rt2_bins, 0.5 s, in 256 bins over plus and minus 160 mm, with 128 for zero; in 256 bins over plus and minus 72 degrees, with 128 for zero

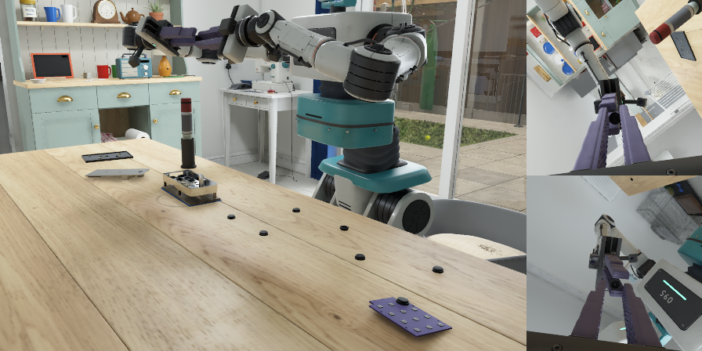R 423 -123 1137, -43 91 0, -78 -37 -50, 25. L 413 -102 1127, 29 -95 -9, 45 22 -87, 17. Base. Camera 849 1120 1112, -43 -86 -26, -90 45 0

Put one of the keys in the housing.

0 128 128 128 128 128 128 232 128 128 128 128 128 128 192 128 128 128
